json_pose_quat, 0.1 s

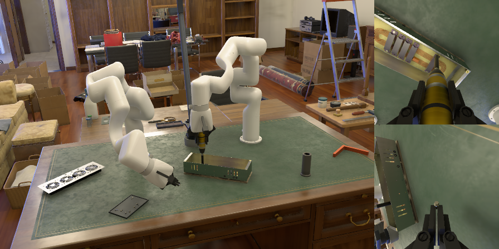R 513 -216 71, -18 71 -68, 36 -59 -72, 2. L 364 -46 184, 0 0 -100, -6 -100 0, 33. Camera 1867 -446 856, -91 20 -36, 24 97 -5
{"right": {"position": [0.513, -0.216, 0.071], "rotation": [0.402, -0.892, -0.207, 0.009], "gripper": 0.002}, "left": {"position": [0.364, -0.046, 0.184], "rotation": [0.002, -0.999, 0.032, 0.001], "gripper": 0.033}}

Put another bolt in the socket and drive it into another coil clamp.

{"right": {"position": [0.513, -0.189, 0.071], "rotation": [0.448, -0.820, -0.350, -0.064], "gripper": 0.000}, "left": {"position": [0.364, -0.046, 0.185], "gripper": 0.000}}
